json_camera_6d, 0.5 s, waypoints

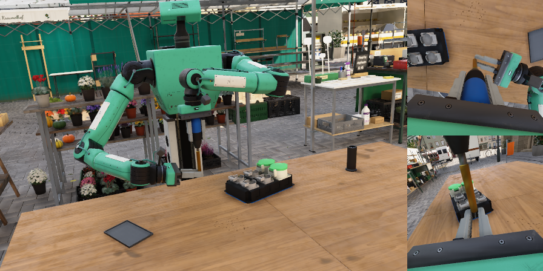R -23 140 1263, 97 2 25, 24 25 -94, 13. L -24 5 1226, 8 97 25, -94 16 -29, 36. Base. Camera 600, -7 -96 -27
{"right": {"position": [-0.023, 0.140, 1.263], "rotation": [0.079, -0.969, -0.235, 0.237, 0.248, -0.939], "gripper": 0.013}, "left": {"position": [-0.024, 0.005, 1.226], "rotation": [0.322, 0.208, -0.924, -0.943, 0.156, -0.293], "gripper": 0.036}, "base": [0.000, 0.000, 0.000]}

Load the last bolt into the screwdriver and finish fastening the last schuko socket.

{"right": {"position": [-0.042, 0.137, 1.258], "rotation": [0.077, -0.968, -0.237, 0.236, 0.249, -0.939], "gripper": 0.013}, "left": {"position": [-0.019, -0.013, 1.223], "rotation": [0.322, 0.211, -0.923, -0.943, 0.156, -0.293], "gripper": 0.000}, "base": [0.000, 0.000, 0.000]}
